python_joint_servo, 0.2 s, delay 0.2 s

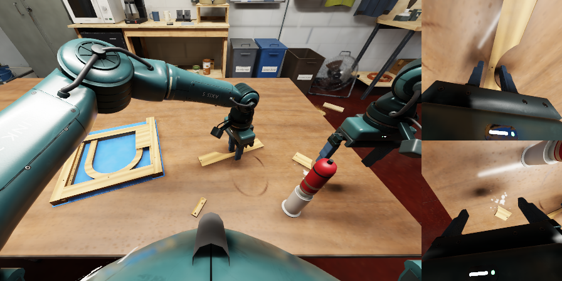R joints 111 79 -102 122 -82 95 -137, 361 -339 114, 0 1 -100, 0 100 1, 110. L joints 103 -8 -118 67 -65 69 -1, 477 -83 17, 0 0 -100, 92 38 0, 35. Torso joints 254. Base. Head 0 44. Camera 111 0 426, 72 0 -69, 0 -100 0
right.servo_j([1.930, 1.372, -1.782, 2.122, -1.437, 1.654, -2.393])
right.gripper.move(0.110)
left.servo_j([1.795, -0.140, -2.068, 1.167, -1.134, 1.196, -0.011])
left.gripper.move(0.035)
torso.move(0.254)
base.move(0.000, 0.000, 0.000)
head.move(0.001, 0.767)

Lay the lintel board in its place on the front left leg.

right.servo_j([1.930, 1.370, -1.782, 2.119, -1.436, 1.657, -2.394])
left.gripper.move(0.026)
